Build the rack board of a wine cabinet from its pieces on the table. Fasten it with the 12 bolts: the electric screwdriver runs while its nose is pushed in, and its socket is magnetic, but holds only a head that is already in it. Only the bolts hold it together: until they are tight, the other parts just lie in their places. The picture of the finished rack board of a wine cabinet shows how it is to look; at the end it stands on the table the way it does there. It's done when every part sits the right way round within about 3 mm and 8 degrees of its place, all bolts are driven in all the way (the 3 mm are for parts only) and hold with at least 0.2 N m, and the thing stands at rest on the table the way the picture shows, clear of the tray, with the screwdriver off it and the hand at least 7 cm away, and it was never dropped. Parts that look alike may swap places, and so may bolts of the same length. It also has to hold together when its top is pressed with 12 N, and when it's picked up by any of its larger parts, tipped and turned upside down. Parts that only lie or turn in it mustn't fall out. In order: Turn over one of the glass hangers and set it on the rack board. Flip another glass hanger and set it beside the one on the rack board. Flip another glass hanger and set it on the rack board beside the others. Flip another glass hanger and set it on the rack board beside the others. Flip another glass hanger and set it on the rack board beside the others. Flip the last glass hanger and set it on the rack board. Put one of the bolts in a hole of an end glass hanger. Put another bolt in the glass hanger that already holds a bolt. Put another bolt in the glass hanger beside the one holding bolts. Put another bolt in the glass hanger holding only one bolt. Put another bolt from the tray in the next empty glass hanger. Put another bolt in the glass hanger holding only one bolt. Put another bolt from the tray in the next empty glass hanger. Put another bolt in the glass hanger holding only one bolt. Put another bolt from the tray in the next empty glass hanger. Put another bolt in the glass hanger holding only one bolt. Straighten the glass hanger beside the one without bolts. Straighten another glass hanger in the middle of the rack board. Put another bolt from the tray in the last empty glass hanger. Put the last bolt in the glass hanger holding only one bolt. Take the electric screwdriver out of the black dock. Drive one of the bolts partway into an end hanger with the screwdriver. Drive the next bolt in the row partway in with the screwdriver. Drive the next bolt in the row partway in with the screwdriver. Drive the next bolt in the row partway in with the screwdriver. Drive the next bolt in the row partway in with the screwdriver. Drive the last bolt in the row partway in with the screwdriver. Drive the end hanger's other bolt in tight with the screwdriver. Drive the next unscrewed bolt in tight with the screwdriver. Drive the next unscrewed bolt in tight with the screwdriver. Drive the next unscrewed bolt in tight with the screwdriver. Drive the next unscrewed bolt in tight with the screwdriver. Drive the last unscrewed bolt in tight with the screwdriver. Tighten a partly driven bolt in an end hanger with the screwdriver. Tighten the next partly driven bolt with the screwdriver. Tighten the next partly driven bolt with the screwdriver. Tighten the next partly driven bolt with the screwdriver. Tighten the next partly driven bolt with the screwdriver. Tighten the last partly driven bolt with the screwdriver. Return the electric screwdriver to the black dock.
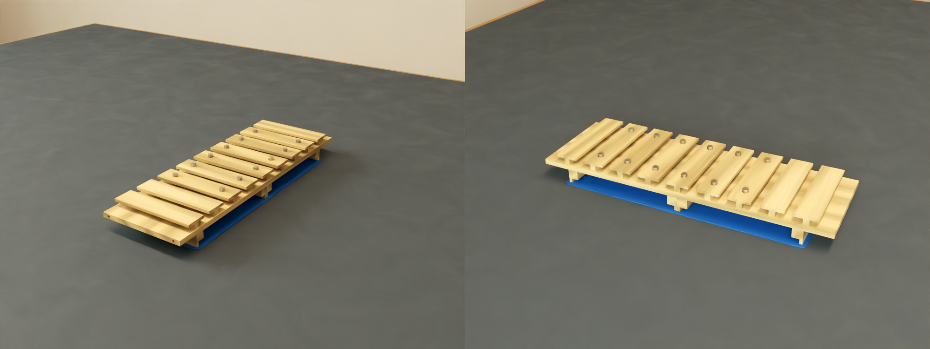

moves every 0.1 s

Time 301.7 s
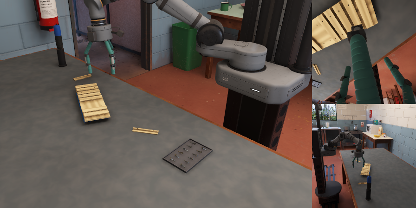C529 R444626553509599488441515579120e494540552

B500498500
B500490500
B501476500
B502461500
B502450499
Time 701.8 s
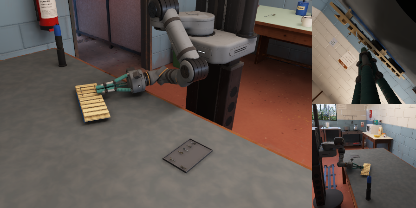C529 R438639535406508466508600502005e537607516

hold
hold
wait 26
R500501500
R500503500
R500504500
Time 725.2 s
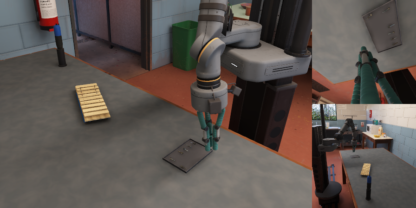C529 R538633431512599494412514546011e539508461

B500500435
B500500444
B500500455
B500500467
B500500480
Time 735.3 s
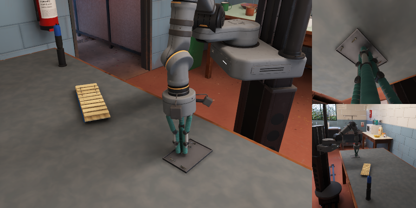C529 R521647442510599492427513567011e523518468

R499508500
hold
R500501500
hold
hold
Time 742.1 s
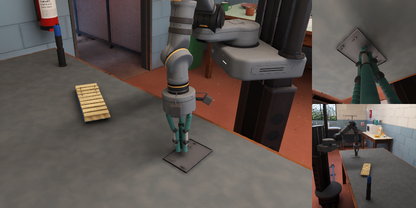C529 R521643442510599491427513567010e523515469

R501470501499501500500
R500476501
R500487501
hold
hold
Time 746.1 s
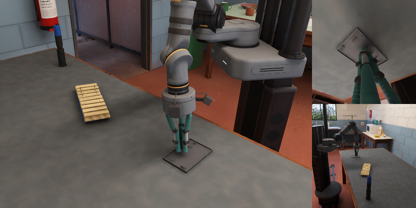C529 R521646442510599491428513568010e522517468

hold
hold
hold
hold
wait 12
R499500501
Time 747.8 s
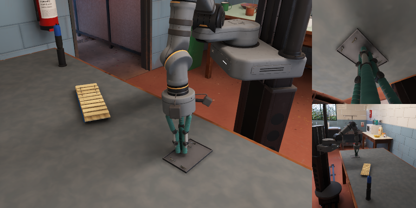C529 R521646442510599491428513568010e522518468

hold
hold
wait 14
R500503500
R500507500
R500508500
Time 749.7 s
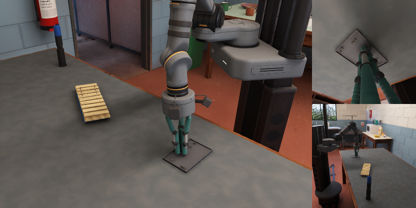C529 R520647442510599491428513568010e522519468

hold
hold
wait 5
R500500500500500500490
hold
hold
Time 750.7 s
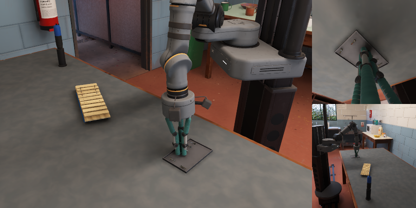C529 R520648442510599491428513568006e522520468

hold
hold
hold
hold
hold
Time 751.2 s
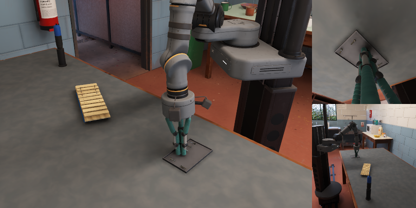C529 R520648442510599491428513568005e522520468

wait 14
R500499500
R500496500
R499492501500501499500
R498489503499501499500
R492488508497503497500
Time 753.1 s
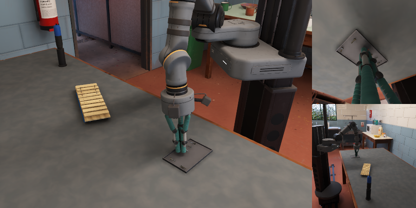C529 R520645442511599490429514569005e521517470

R484488513494506494500
R475490520490509490500
R468492527486511487500
R463494531483512487500
R461495533482513487500
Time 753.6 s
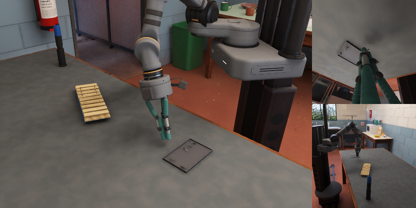C529 R506641454523592469445538574005e506520497

R461495533481514488500
R461494533480515489500
R460495532479515490500
R459496531479514491500
R459496531479515492500
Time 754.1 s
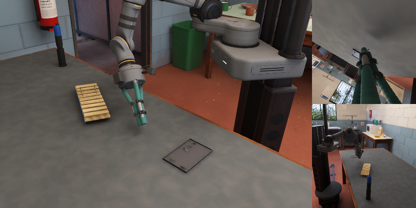C529 R486638471527569433475572565005e489533531

R462495531480516494500
R463494533482519496500
R462495533484523498500
R462497532486527499500
R464498531488529500500
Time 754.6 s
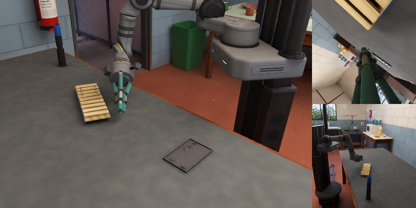C529 R465635488500542409500591542005e485548557

R465497531490532501500
R466497531491533503500
R465497532492533504500
R463496531492533504500
R463495530493533505500
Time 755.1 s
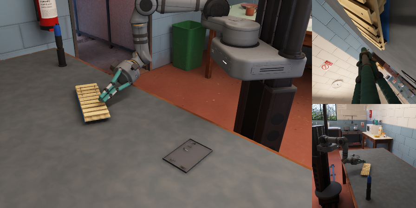C529 R446633506445525420515597521005e489556565

R464496529493533506500
R466498527494532507500
R469501525496529507500
R475505519497523506500
R482510512498517504500
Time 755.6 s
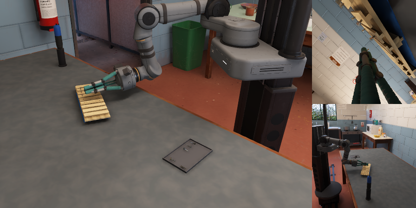C529 R429633521410511458510599505005e490567551

R490512505498510503500
R496511501499504501500
R499509499
R500506499
R500503499
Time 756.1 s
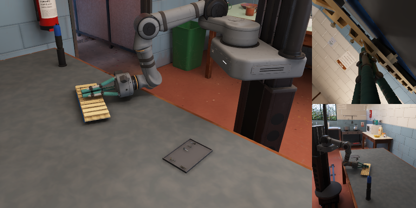C529 R426638523406508466508600502005e490574546

R500501499
hold
hold
hold
hold
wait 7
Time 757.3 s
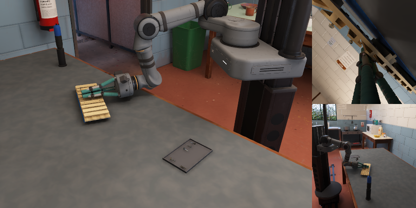C529 R426639523406508466508600502005e490574546

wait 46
R501500499501500501500
R502500499
hold
hold
hold
hold
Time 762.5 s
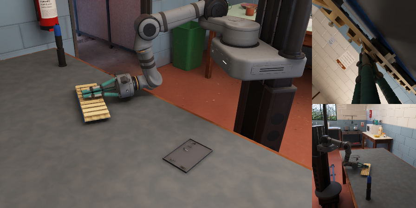C529 R426639522406508466507600503005e490575546

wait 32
R500501500
R500503500
R500505500
R500504500
R500502500
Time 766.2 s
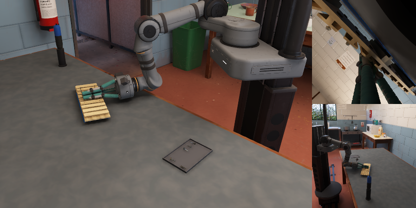C529 R426640522406507466507600503005e490576546

hold
hold
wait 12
R500500500500500500514
R500500500500500500503
hold
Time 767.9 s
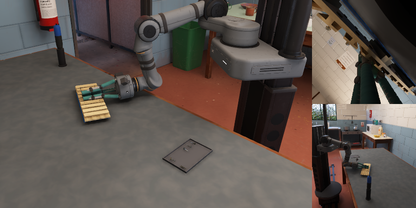C529 R426640522406508466507600503014e490576546

hold
hold
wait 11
R500499500
hold
hold
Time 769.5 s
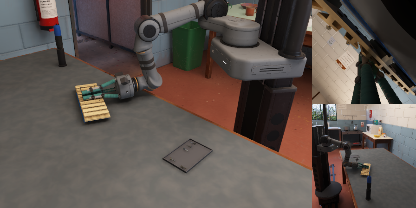C529 R426640522406508466507600503010e490576546

hold
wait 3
R500500500500500500503
hold
hold
hold
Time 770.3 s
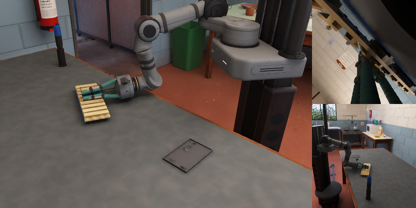C529 R426640522406508466507600503013e490576546

hold
hold
hold
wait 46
R500498500
R500496500500500500503
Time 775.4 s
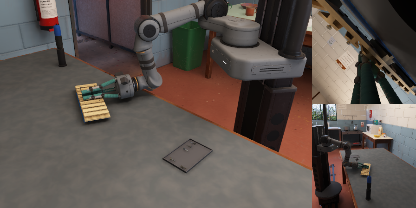C529 R426640522406508466507600503013e490576546

R501493500500500498503
R502490499500500496503
R504488498500498491495
R507489497501497486500
R509490497501496482500
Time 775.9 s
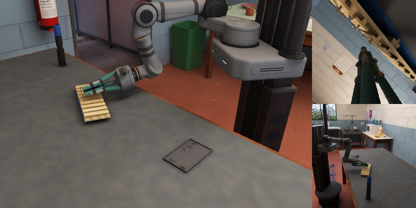C529 R429634521410523463523597505011e487562546

R511492496502494479500
R512494496502493477500
R513494496503494476500
R513494496504494476500
R514493496504494476500
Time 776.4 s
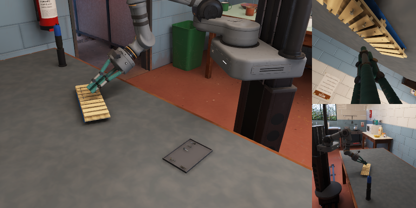C529 R435631519432559456560579514011e486531551

R514493497504495476500
R514493497505496477500
R512493498506498479500
R510494500506499482500
R509494500505500484500
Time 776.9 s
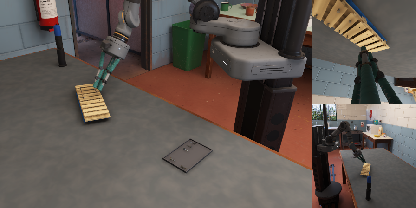C529 R442627518459581459582553522011e493512549

R508494500505502485500
R507494499505503487500
R507494498504504487500
R510494500504509486500
R514493501505515485500
